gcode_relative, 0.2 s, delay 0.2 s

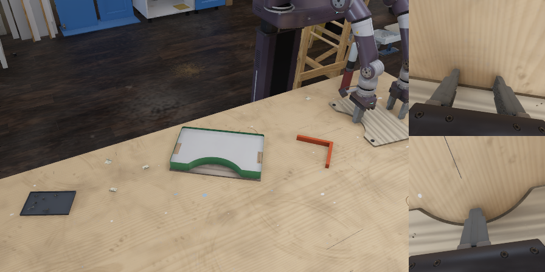R 523 -102 16, 0 0 -100, -99 17 0, 0. L 556 82 15, 0 0 -100, 99 -17 0, 60. Base. Camera 1328 -1199 899, -70 36 -62, 46 89 -1

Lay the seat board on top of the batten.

T1 G91 G1 X1.1 Y1.8 Z0.1 A0.0 B0.0 C0.0 S0.3
T2 G91 G1 X0.8 Y-2.5 Z-0.1
